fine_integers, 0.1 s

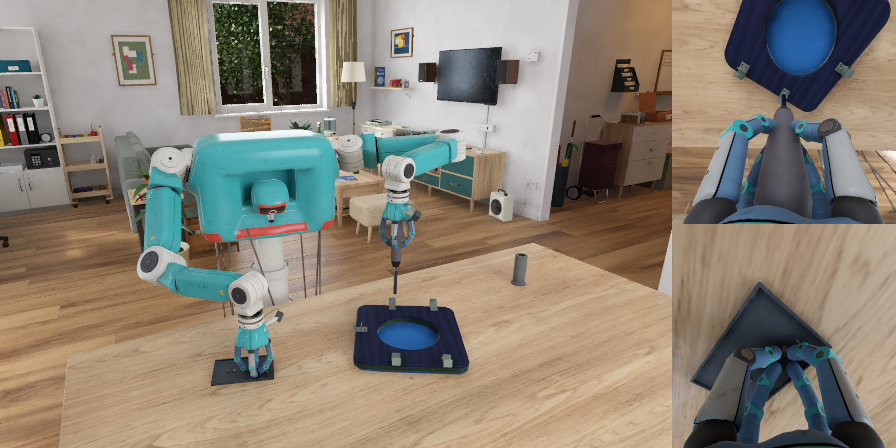R 477 -122 15, 0 0 -100, 97 -23 0, 13, tips 0 -13 123, 14 0 123, 0 13 123, -13 0 123. L 335 313 235, -1 0 -100, 82 -57 -1, 22, tips 0 17 122, 18 0 122, 0 -18 122, -17 0 122. Base. Camera 1446 -210 703, -91 28 -32, 30 95 -2
47720,-12221,1543,24612,19442,-3,1305,0,-1313,12311,1364,0,12291,0,1332,12317,-1313,0,12319,33498,31337,23471,-27774,-14474,177,2185,0,1741,12215,1792,0,12230,0,-1783,12239,-1727,0,12234,0,0,0

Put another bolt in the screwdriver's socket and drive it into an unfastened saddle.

47715,-12243,1498,24617,19439,-8,1417,0,-1342,12325,1420,0,12301,0,1345,12316,-1339,0,12328,33558,31334,23550,-27771,-14484,179,731,0,-1268,10007,-2414,-400,8327,-100,2512,7936,2471,-300,8130,0,1,-1
